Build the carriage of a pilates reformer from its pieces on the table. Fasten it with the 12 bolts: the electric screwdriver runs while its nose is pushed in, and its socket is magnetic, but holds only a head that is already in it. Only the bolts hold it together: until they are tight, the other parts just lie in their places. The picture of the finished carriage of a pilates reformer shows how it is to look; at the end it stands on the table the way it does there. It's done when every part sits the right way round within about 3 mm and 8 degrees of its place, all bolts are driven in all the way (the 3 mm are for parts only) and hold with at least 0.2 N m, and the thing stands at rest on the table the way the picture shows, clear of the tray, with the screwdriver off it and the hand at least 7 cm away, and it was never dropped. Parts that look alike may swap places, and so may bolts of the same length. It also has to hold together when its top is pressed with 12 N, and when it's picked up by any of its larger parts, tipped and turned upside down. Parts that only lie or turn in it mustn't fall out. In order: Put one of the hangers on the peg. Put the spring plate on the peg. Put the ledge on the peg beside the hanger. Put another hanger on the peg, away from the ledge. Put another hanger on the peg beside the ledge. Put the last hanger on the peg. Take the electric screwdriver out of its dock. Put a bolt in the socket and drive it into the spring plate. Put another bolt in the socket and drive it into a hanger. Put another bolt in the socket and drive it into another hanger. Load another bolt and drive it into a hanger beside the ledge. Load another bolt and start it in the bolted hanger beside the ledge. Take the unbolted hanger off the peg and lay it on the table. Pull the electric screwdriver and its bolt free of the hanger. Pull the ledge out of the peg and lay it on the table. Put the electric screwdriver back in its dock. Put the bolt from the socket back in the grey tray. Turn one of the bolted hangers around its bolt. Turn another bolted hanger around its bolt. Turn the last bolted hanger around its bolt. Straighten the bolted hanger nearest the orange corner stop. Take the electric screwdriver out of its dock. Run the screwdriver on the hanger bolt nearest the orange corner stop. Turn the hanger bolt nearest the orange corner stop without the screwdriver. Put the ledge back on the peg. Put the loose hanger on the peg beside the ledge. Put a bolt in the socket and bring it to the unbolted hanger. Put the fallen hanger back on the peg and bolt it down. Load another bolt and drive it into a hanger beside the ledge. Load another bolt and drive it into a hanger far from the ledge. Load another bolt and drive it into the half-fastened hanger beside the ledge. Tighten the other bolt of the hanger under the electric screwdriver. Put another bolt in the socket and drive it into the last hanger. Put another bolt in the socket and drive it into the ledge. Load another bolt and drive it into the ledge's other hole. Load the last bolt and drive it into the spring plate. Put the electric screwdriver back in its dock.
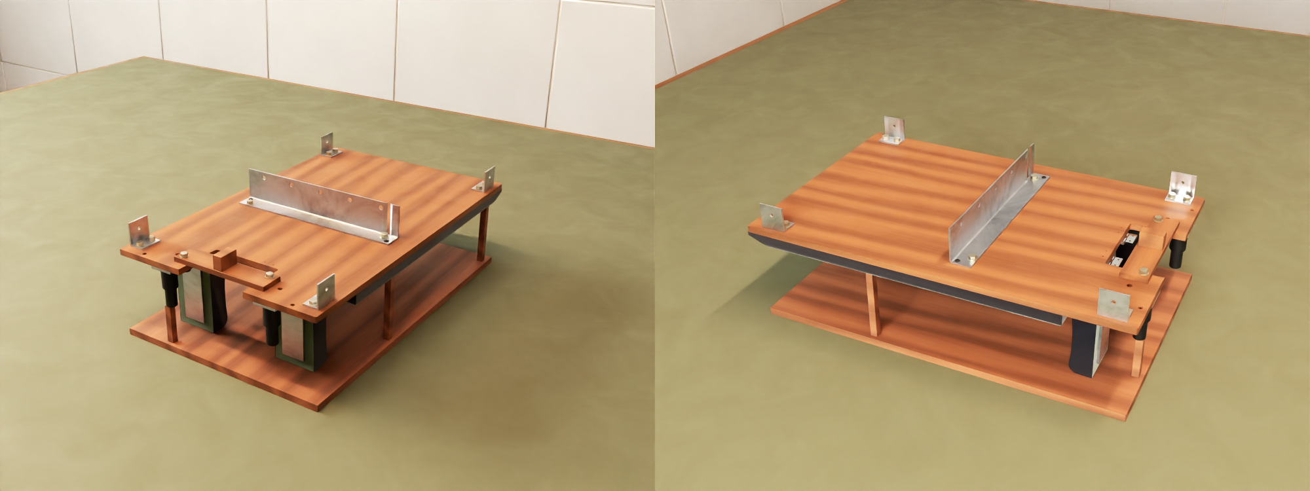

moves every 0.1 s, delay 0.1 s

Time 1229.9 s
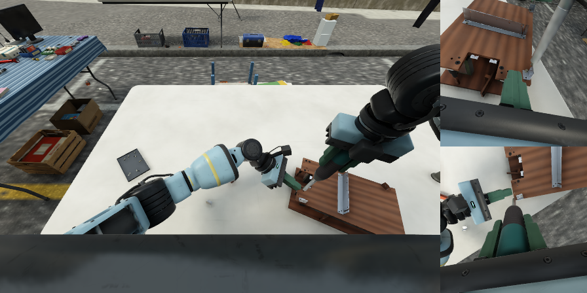C551 R568581304499600503591502459032e636542269 L568626310580547463458500409000e459596288

hold
hold
hold
hold
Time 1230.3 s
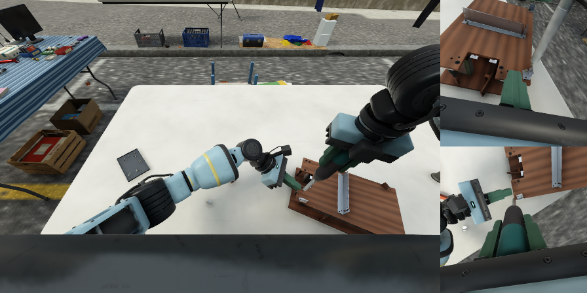C551 R568581304499600503591502459032e636542269 L568626310580547463458500409000e459596288

hold
hold
hold
hold
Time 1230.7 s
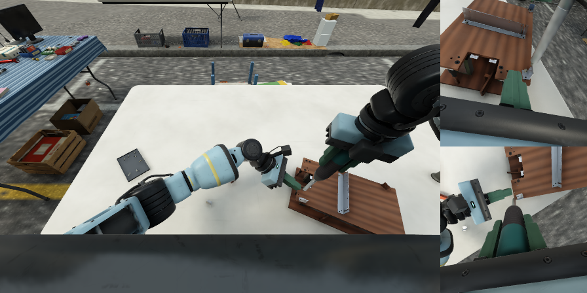C551 R568581304499600503591502459032e636542269 L568626310580547463458500409000e459596288

hold
hold
hold
hold
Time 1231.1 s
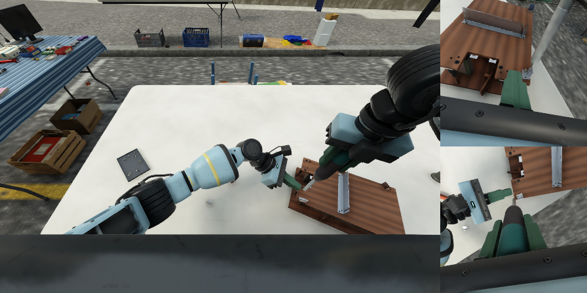C551 R568581304499600503591502459032e636542269 L568626310580547463458500409000e459596288

hold
hold
hold
hold
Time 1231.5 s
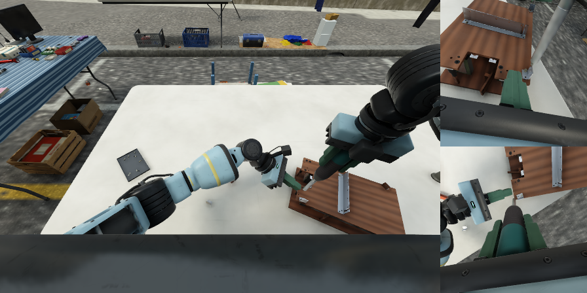C551 R568581304499600503591502459032e636542269 L568626310580547463458500409000e459596288

hold
hold
hold
hold
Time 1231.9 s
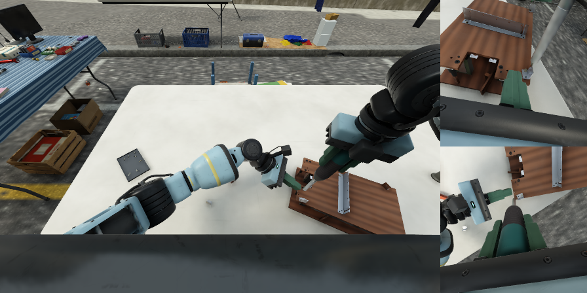C551 R568581304499600503591502459032e636542269 L568626310580547463458500409000e459596288

hold
hold
hold
hold
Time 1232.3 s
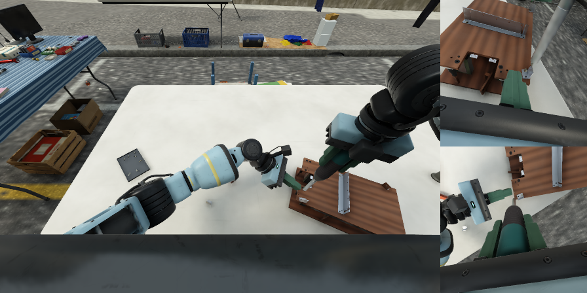C551 R568581304499600503591502459032e636542269 L568626310580547463458500409000e459596288

hold
hold
hold
hold
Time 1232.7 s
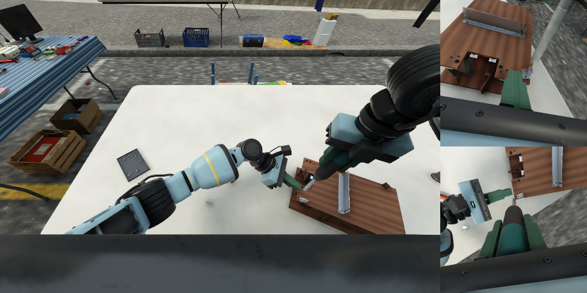C551 R568581304499600503591502459032e636542269 L568626310580547463458500409000e459596288

hold
hold
hold
hold
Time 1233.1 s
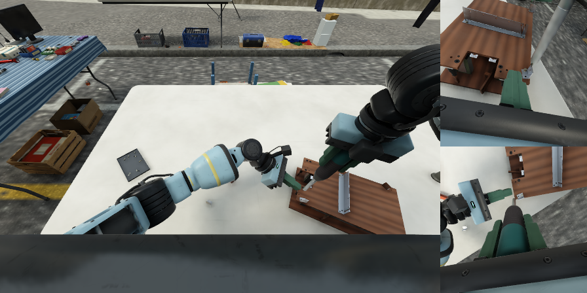C551 R568581304499600503591502459032e636542269 L568626310580547463458500409000e459596288

hold
hold
hold
hold
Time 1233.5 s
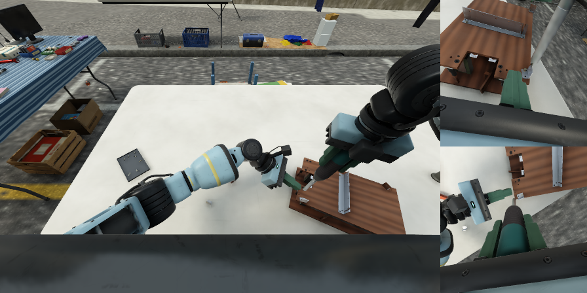C551 R568581304499600503591502459032e636542269 L568626310580547463458500409000e459596288

hold
hold
hold
hold
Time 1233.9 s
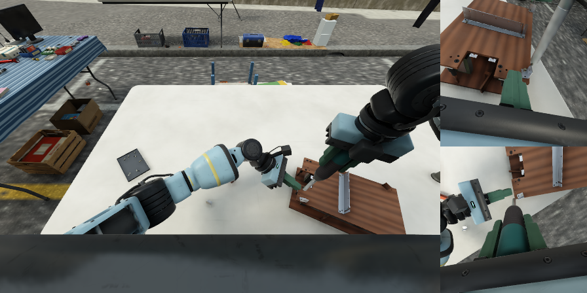C551 R568581304499600503591502459032e636542269 L568626310580547463458500409000e459596288

hold
hold
hold
hold
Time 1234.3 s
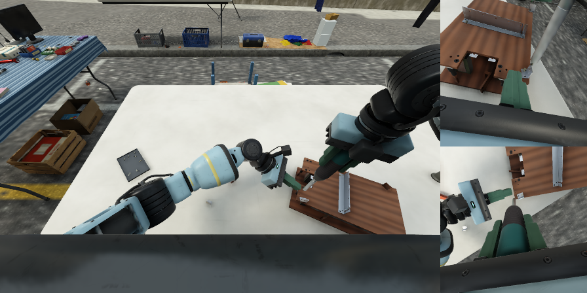C551 R568581304499600503591502459032e636542269 L568626310580547463458500409000e459596288

hold
hold
hold
hold
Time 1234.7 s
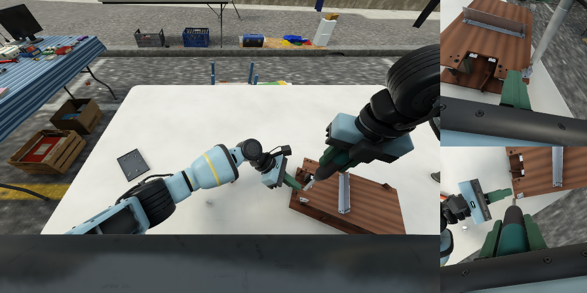C551 R568581304499600503591502459032e636542269 L568626310580547463458500409000e459596288

hold
hold
hold
hold
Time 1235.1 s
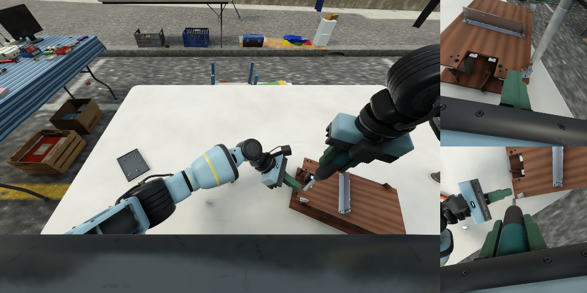C551 R568581304499600503591502459032e636542269 L568626310580547463458500409000e459596288

hold
hold
hold
hold
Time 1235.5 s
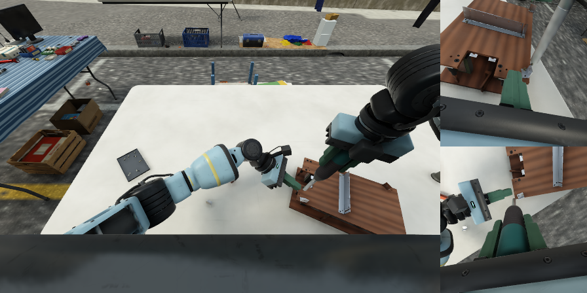C551 R568581304499600503591502459032e636542269 L568626310580547463458500409000e459596288

hold
hold
hold
hold
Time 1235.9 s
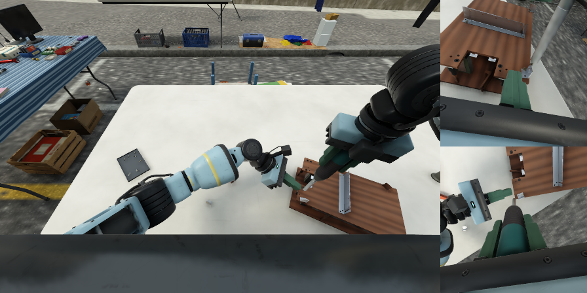C551 R568581304499600503591502459032e636542269 L568626310580547463458500409000e459596288

hold
hold
hold
hold
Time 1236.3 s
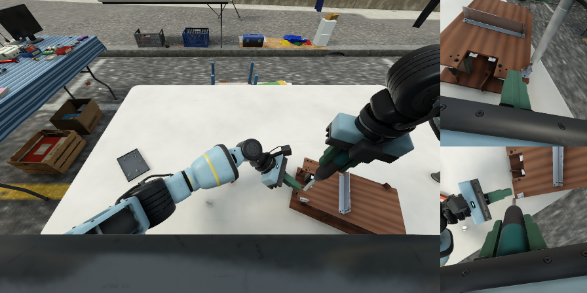C551 R568581304499600503591502459032e636542269 L568626310580547463458500409000e459596288

hold
hold
hold
L499500500
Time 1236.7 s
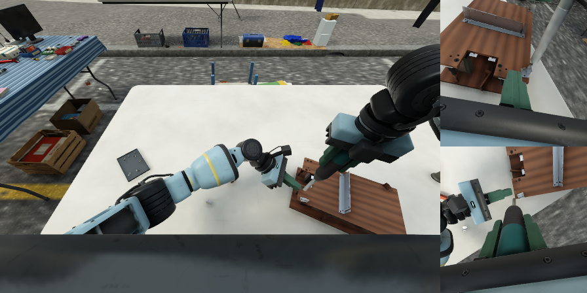C551 R568581304499600503591502459032e636542269 L568626310580547463458500409000e459596288

R502496499500501500500 L496497502
R505494497500502500500 L491494504
R512495492500506500500 L483488507
R520498486499512500500 L477484509
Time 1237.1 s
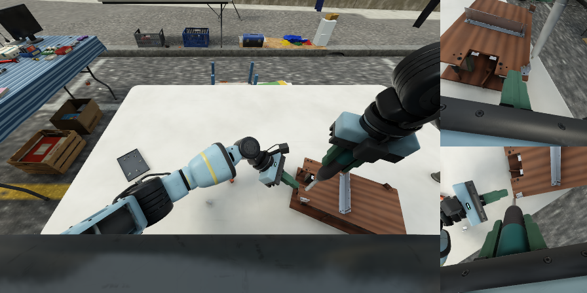C551 R572580302499600503588502453032e638541266 L563622312580547463458500409000e455596290

R528500481499520500500 L480485508e481495508
R532502479499526499500 L488490505
R533503479499530499500 L494495502
R532504479499531499500 L497499500
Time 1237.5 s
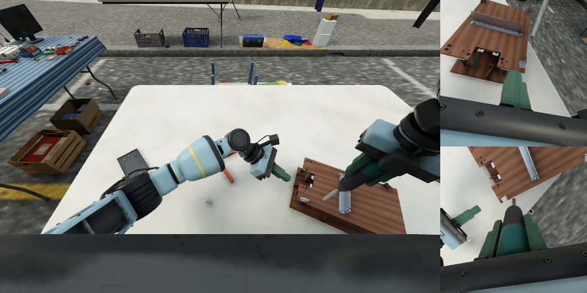C551 R586582293501600502563501423032e645541249 L558619314580547463458500409000e449595292

R531504479499532499500
R531503479499533499500
R531503479499533499500 L500500500
R531504479499532499500
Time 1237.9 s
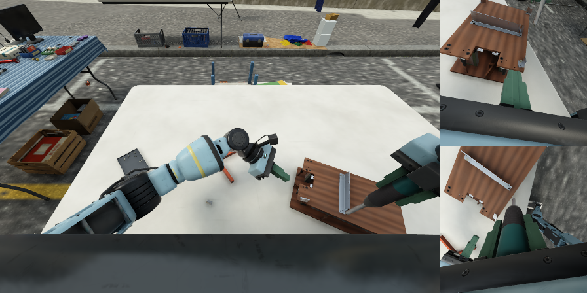C551 R597583285502600500525500403032e647540229 L558619314580547463458500409000e449595292

R532504479500531499500e498499454
R533504479500529499500
R529504480500523499500
R525505483500517499500
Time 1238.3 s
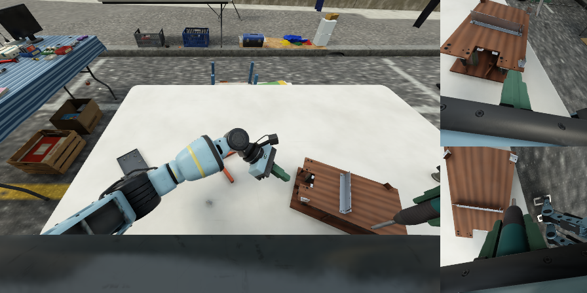C551 R612586275503600499480500402032e646539209 L558618314580547463458500409000e449595292

R516506489500510499500 L500500500
R508505495
R503503498
R501502499
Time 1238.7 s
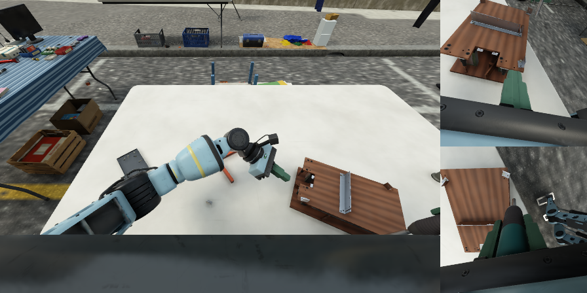C551 R615588273503600499475500403032e644538203 L558618314580547463458500409000e449595292

R500500500500500500500
hold
hold
R499499500
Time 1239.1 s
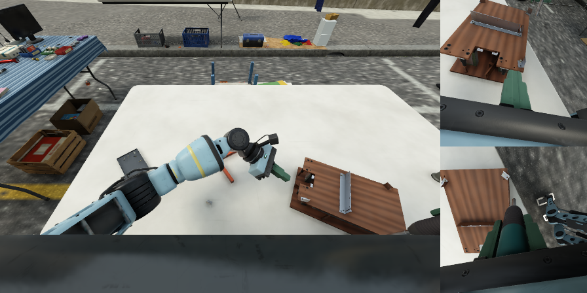C551 R615588273503600499474500403032e644538203 L558618314580547463458500409000e449595292

hold
hold
hold
hold
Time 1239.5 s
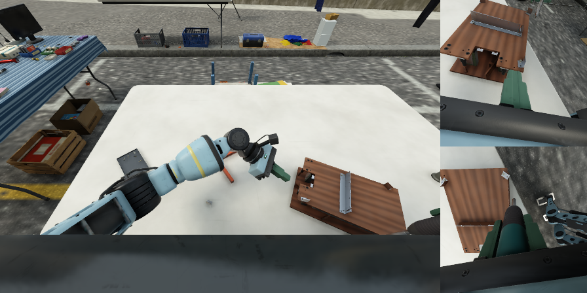C551 R615588273503600499475500403032e644538203 L558618314580547463458500409000e449595292

hold
R500499500
hold
hold
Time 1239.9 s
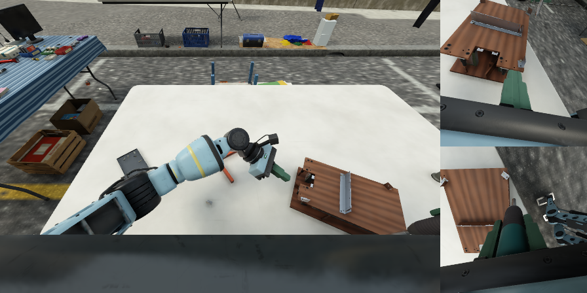C551 R615588273503600499475500403032e644538203 L558618314580547463458500409000e449595292

hold
hold
hold
hold
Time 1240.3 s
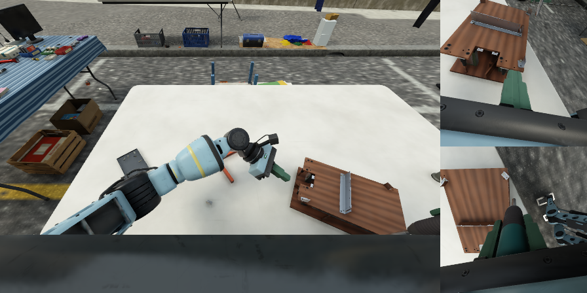C551 R615588273503600499475500403032e644538203 L558618314580547463458500409000e449595292

hold
hold
hold
R500500500e501504501
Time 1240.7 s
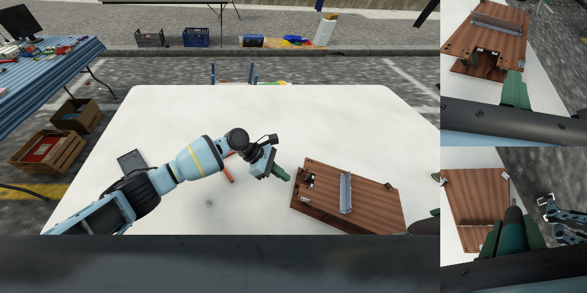C551 R615588273503600499475500403032e644538203 L558618314580547463458500409000e449595292

R500502500
R501505500500501500500
R501510498
R501513498
